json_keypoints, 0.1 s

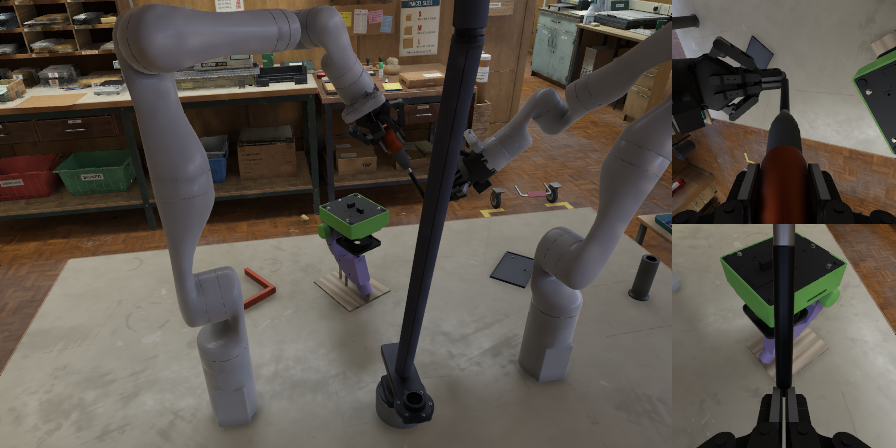R 364 -175 274, 13 73 -67, 98 -18 0, 2. L 379 -59 429, 24 -53 -81, 16 85 -51, 34. Camera -644 199 813, 86 -11 -50, -14 -99 -3
{"right": {"points": [348.0, -262.6, 355.2, 353.2, -173.4, 274.4, 374.6, -177.2, 274.5]}, "left": {"points": [350.6, 4.1, 527.0, 383.4, -36.4, 415.6, 374.9, -82.2, 442.9]}}

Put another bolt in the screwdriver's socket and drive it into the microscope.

{"right": {"points": [348.9, -262.0, 354.5, 347.0, -170.9, 274.4, 382.2, -177.3, 274.3]}, "left": {"points": [350.7, 3.8, 526.5, 380.2, -51.6, 423.7, 377.1, -68.5, 433.9]}}
